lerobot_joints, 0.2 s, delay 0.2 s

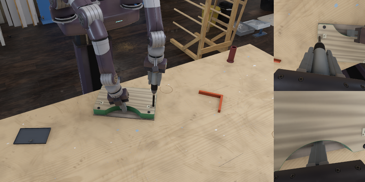R joints -10 69 33 63 55 22 -14, 456 -55 35, -1 31 -95, 48 84 26, 0. L joints -14 58 7 80 -1 37 153, 519 79 200, -3 2 -100, -67 -74 1, 32. Torso joints 845. Base. Camera 1332 -429 899, -70 36 -62, 46 89 -1
{"right_j1.pos": -9.5, "right_j2.pos": 68.7, "right_j3.pos": 32.8, "right_j4.pos": 63.1, "right_j5.pos": 55.0, "right_j6.pos": 21.7, "right_j7.pos": -14.2, "right_grip.pos": 0, "left_j1.pos": -13.7, "left_j2.pos": 58.3, "left_j3.pos": 6.9, "left_j4.pos": 80.0, "left_j5.pos": -1.2, "left_j6.pos": 36.6, "left_j7.pos": 152.6, "left_grip.pos": 34, "t1.pos": 845.1, "forward.pos": 0.0, "left.pos": 0.0, "turn_left.pos": 0.0}

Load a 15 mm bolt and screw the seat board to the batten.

{"right_j1.pos": -9.9, "right_j2.pos": 69.7, "right_j3.pos": 33.0, "right_j4.pos": 62.4, "right_j5.pos": 55.5, "right_j6.pos": 21.7, "right_j7.pos": -14.4, "right_grip.pos": 0, "left_j1.pos": -13.7, "left_j2.pos": 57.8, "left_j3.pos": 7.1, "left_j4.pos": 80.6, "left_j5.pos": -1.4, "left_j6.pos": 35.5, "left_j7.pos": 152.8, "left_grip.pos": 24, "t1.pos": 844.6, "forward.pos": -0.1, "left.pos": 0.0, "turn_left.pos": 0.0}
